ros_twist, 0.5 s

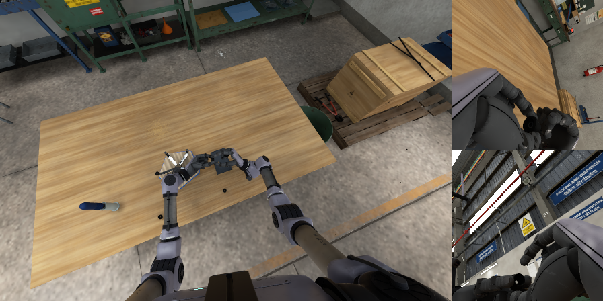R 453 11 174, 0 100 0, 67 0 74, 21, tips 15 21 125, 23 71 126, 5 44 74, -11 40 66, -27 38 60. L 450 35 171, -1 -100 0, -91 1 42, 5, tips 15 -32 124, 22 -60 126, 5 -45 65, -12 -42 58, -28 -39 53. Base. Camera 215 -7 890, 36 -4 -93, -12 -99 0

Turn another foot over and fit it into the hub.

right_twist: {linear: {x: -0.032, y: -0.069, z: -0.018}, angular: {x: -0.29, y: 0.00, z: 0.00}}
right_gripper: {position: 0.022}
right_thumb: {thumb_x: 0.000, thumb_y: 0.000, thumb_z: 0.000}
right_index: {index_x: 0.000, index_y: 0.000, index_z: 0.000}
right_middle: {middle_x: 0.000, middle_y: 0.000, middle_z: 0.000}
right_ring: {ring_x: 0.000, ring_y: 0.000, ring_z: 0.000}
right_little: {little_x: 0.000, little_y: 0.000, little_z: 0.000}
left_twist: {linear: {x: 0.002, y: 0.044, z: -0.017}, angular: {x: 0.29, y: -0.27, z: -0.28}}
left_gripper: {position: 0.000}
left_thumb: {thumb_x: 0.000, thumb_y: 0.000, thumb_z: 0.000}
left_index: {index_x: 0.000, index_y: 0.000, index_z: 0.000}
left_middle: {middle_x: 0.000, middle_y: 0.000, middle_z: 0.000}
left_ring: {ring_x: 0.000, ring_y: 0.000, ring_z: 0.000}
left_little: {little_x: 0.000, little_y: 0.000, little_z: 0.000}
cmd_vel: {linear: {x: 0.000, y: 0.000}, angular: {z: 0.000}}
